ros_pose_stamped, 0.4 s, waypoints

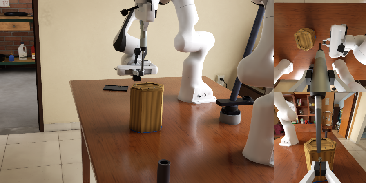R 427 -132 221, 0 100 -2, 100 0 0, 2. L 424 -105 439, 1 0 -100, 0 -100 0, 31. Camera 860 1435 626, -25 -92 -29, -97 25 3
right_pose: {position: {x: 0.4266, y: -0.1315, z: 0.2207}, orientation: {x: -0.504, y: -0.504, z: -0.496, w: 0.496}}
right_gripper: {position: 0.0019}
left_pose: {position: {x: 0.4245, y: -0.1052, z: 0.4387}, orientation: {x: -1.000, y: -0.002, z: -0.006, w: 0.000}}
left_gripper: {position: 0.0312}

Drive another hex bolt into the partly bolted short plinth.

right_pose: {position: {x: 0.4251, y: -0.1193, z: 0.2190}, orientation: {x: -0.531, y: -0.533, z: -0.467, w: 0.465}}
right_gripper: {position: 0.0030}
left_pose: {position: {x: 0.4243, y: -0.1053, z: 0.4395}, orientation: {x: -1.000, y: -0.002, z: -0.006, w: 0.000}}
left_gripper: {position: 0.0215}
